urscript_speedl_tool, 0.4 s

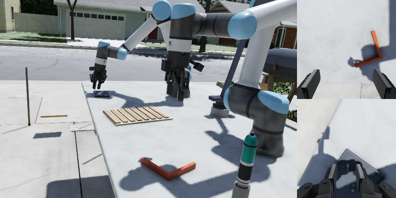R -321 395 1688, -13 99 -6, 64 13 76, 32. L 107 213 860, 0 100 0, 31 0 -95, 85. Camera 443, 2 26 96, 100 -7 0

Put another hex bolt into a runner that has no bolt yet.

speedl(in_tool([0.000, 0.002, 0.008, 0.00, -0.01, -0.01]), a=5) # right
rq_move(159) # right
speedl(in_tool([0.000, 0.000, 0.000, 0.00, 0.00, 0.00]), a=5) # left
rq_move(0) # left
